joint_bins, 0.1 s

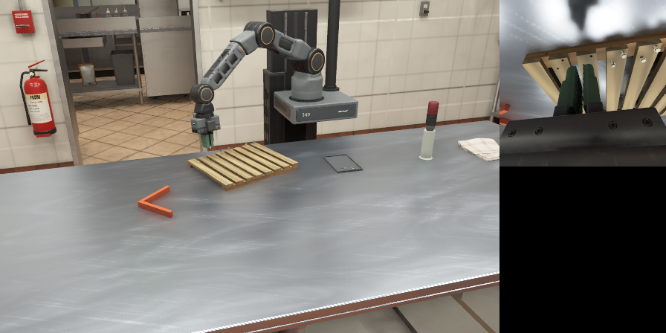R joints 63 58 70 10 51 -91, 340 -502 69, 13 4 -99, -36 93 -1, 6. Torso joints 496. Base. Camera 1879 -715 638, -89 22 -40, 24 97 -2

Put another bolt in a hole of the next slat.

128 129 128 128 127 128 1 128 128 128 128
